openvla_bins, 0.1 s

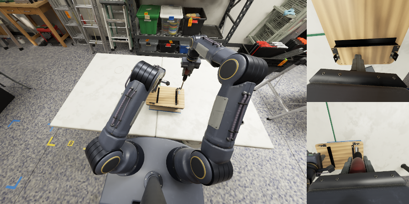R 232 -197 723, 0 51 86, 99 9 -5, 34. L -5 -91 861, -20 46 87, -27 82 -50, 0. Base. Camera 798, 0 -52 -85

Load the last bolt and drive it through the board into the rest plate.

128 128 129 128 128 128 1 128 128 128 128 128 128 0 128 128 128
